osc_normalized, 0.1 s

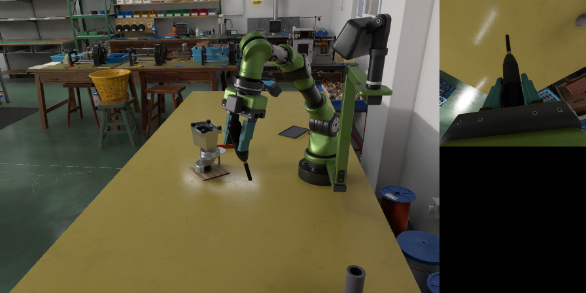R 267 476 327, 20 11 -97, -80 59 -10, 37. Camera 173 1244 648, 16 -91 -39, -99 -16 -4

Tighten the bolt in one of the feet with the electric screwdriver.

[0.090, -0.105, 0.023, -0.019, -0.027, -0.185, 1.00]
